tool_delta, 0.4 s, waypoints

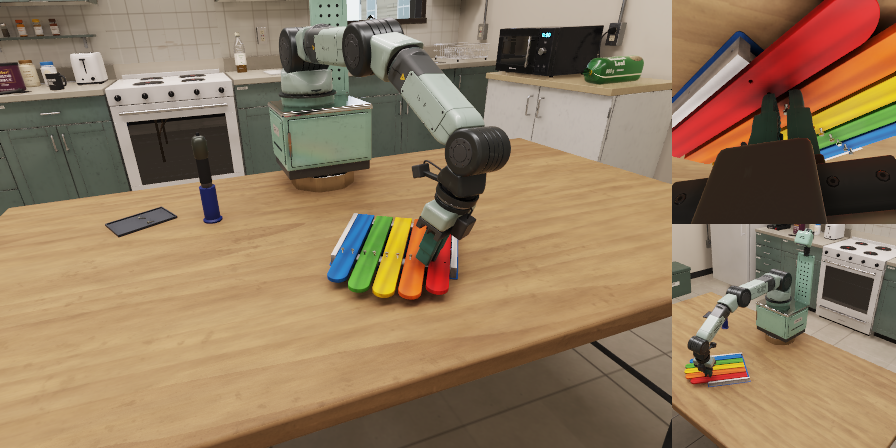R 157 387 666, -24 94 24, -72 0 -70, 11. Camera 431, -2 43 90, 100 4 0

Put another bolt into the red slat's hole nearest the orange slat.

R481520488500502497500
